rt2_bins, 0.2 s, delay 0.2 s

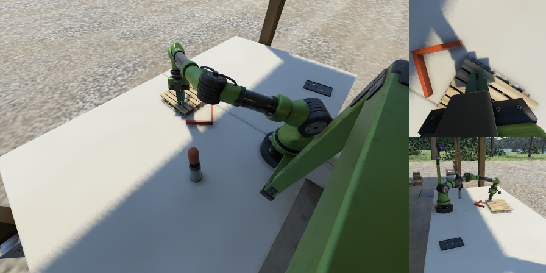R 496 102 809, -22 24 -95, 77 64 -1, 6. Camera 29 445 1297, 40 -44 -80, -74 -67 0

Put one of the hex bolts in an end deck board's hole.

0 127 129 134 128 128 128 255
